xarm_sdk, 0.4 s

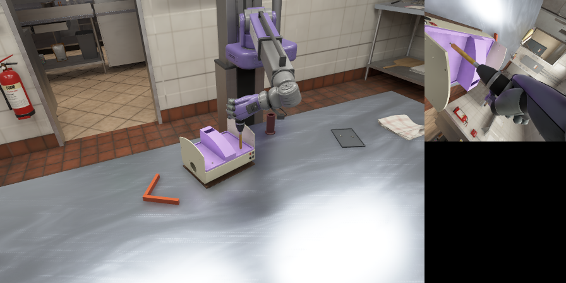R 572 -392 233, -94 -29 -20, 33 -91 -24, 0, tips 37 65 102, 19 31 75, 5 29 74, -8 26 68, -19 29 65. Base. Camera 1470 -762 711, -80 27 -53, 35 93 -6
arm.set_servo_cartesian([572.4, -391.7, 233.3, -129.7, 71.6, 68.8])
arm.set_gripper_position(0)
arm.move_thumb(36.6, 65.0, 102.1)
arm.move_index(19.1, 30.9, 75.3)
arm.move_middle(5.0, 28.9, 73.9)
arm.move_ring(-8.3, 26.1, 68.3)
arm.move_little(-18.7, 29.1, 64.5)
base.move(0.0, 0.0, 0.0)

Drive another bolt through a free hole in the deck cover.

arm.set_servo_cartesian([572.8, -392.0, 227.5, -131.5, 71.3, 67.1])
arm.move_thumb(34.4, 71.2, 98.6)
arm.move_index(19.2, 30.9, 54.5)
arm.move_middle(5.8, 28.9, 71.9)
arm.move_ring(-9.1, 28.0, 55.2)
arm.move_little(-14.6, 30.5, 62.3)
base.move(0.1, 0.1, 0.0)
